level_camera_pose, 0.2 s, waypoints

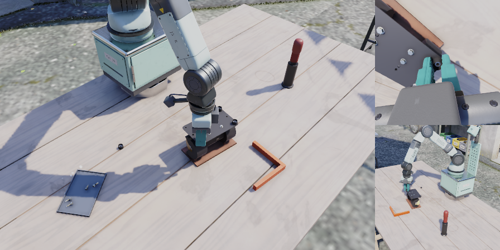R 34 697 637, 0 100 0, -2 0 -100, 16. Camera 814, 0 71 71, 100 1 0
R509674409500600500498500400016

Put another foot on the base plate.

R509674409500600500498500400031
